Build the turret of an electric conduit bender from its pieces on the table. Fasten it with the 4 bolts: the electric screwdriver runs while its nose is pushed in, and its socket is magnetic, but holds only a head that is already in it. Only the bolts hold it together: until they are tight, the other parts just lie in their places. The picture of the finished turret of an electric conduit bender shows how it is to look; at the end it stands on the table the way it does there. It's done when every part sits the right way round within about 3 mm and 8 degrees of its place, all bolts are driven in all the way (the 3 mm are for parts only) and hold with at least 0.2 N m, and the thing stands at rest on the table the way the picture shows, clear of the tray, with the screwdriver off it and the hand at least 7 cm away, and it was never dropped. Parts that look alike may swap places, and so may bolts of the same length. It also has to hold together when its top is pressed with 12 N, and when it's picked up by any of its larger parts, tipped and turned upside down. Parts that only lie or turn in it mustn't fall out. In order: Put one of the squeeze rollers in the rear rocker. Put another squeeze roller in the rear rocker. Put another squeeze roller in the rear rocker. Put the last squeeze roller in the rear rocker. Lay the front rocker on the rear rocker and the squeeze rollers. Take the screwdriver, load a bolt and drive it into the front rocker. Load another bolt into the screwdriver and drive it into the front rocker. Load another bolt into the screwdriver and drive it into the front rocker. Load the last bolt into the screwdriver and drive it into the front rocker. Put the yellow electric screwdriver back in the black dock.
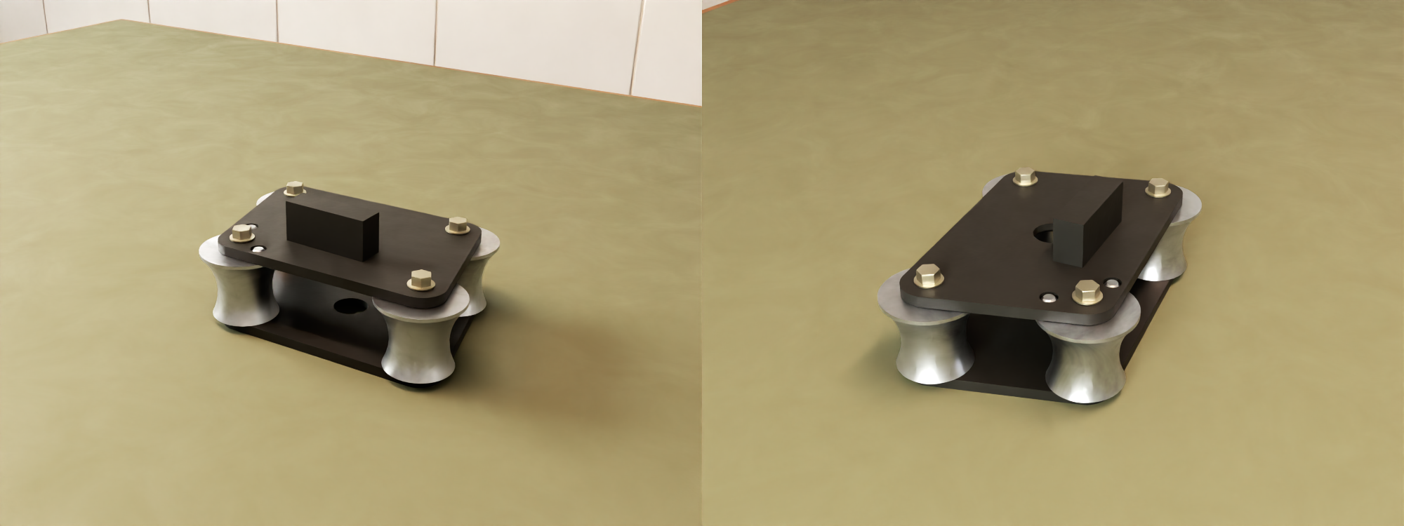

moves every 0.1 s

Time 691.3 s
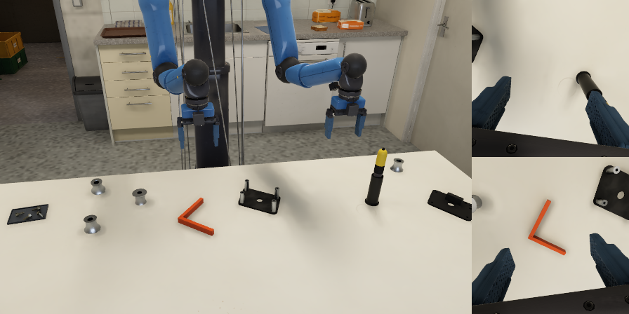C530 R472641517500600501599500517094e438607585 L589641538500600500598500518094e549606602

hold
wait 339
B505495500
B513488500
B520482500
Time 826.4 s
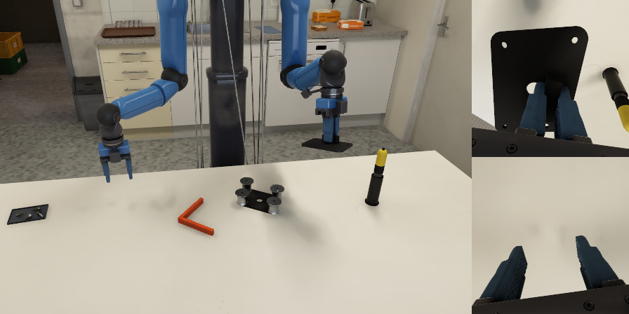C530 R399678524500600501595499530062e441612592 L571636516504597475575513565015e551611602

B499449500
B499452500
B500455500
B500459499
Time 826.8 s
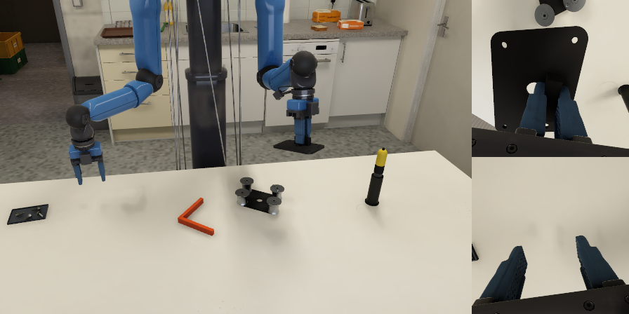C530 R378678521501600501595499530062e419612588 L549636513504597475575513565015e530611598

B500463499
B500466500
B500470500
B499475500
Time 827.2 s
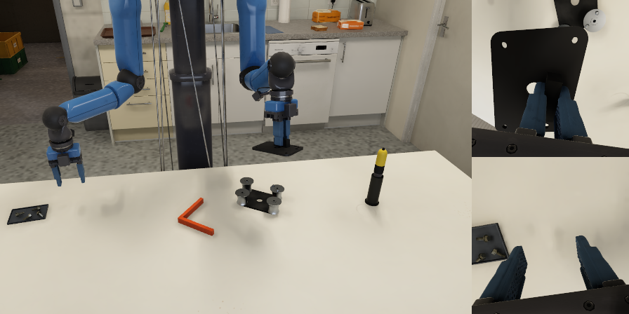C530 R362678518500600501595499530062e404612586 L534636510504597475575513564015e514611596

B499480500
B500484500
B500489500
B500494500
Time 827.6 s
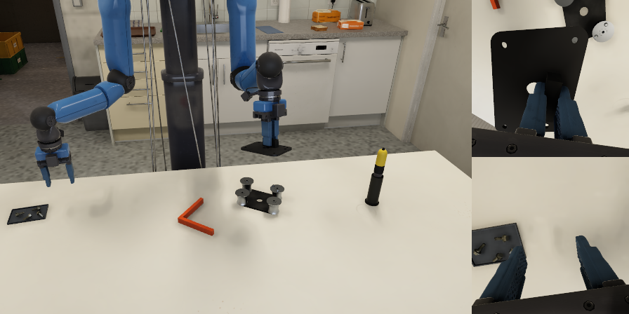C530 R355678517501600501595499530062e397612585 L527636509504597475575513564015e507611595

hold
hold
hold
hold
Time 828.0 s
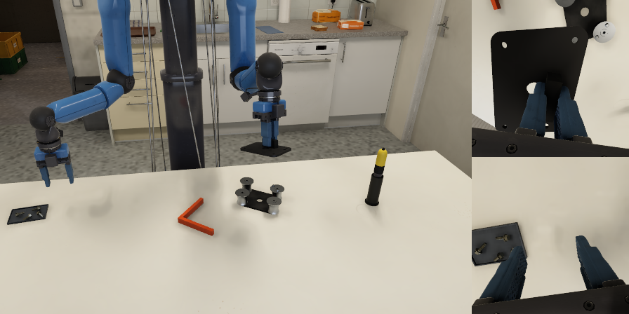C530 R355678517500600501595499530062e396612585 L527636509504597475575514564015e507611595

hold
hold
hold
hold
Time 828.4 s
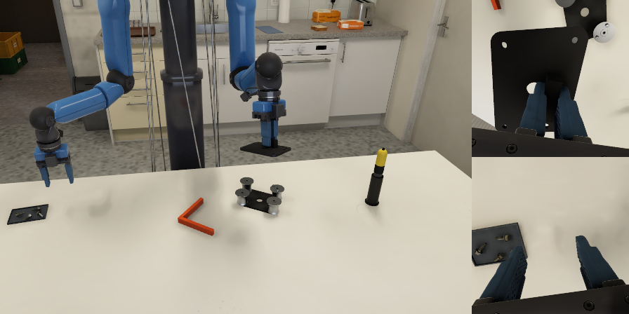C530 R355678517500600501595499530062e396612585 L526636509504597475575513564015e506611595

hold
hold
hold
hold
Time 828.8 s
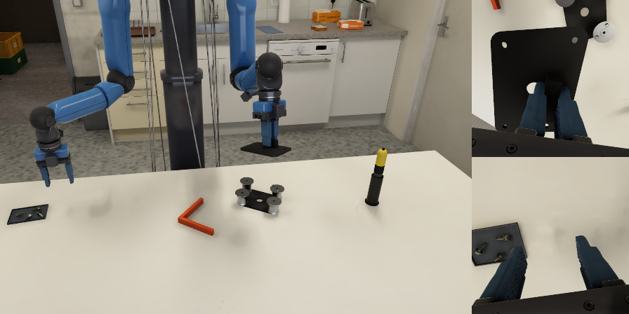C530 R355678517500600501595499530062e396612585 L527636509504597475575514564015e507611595

hold
hold
hold
hold
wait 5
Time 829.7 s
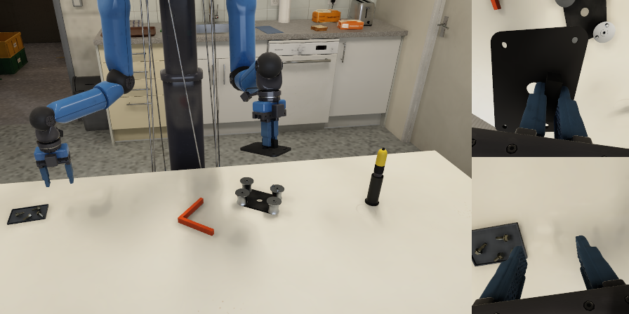C530 R355678517500600501595499530062e396612585 L527636509504597475575514564015e507611595

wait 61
R499500501500501500464 L499499502
R498501500500504500500 L499505506501498501500
R496502499500508500500 L499512510502496501500
R493503499500513500500 L499521515504493502500
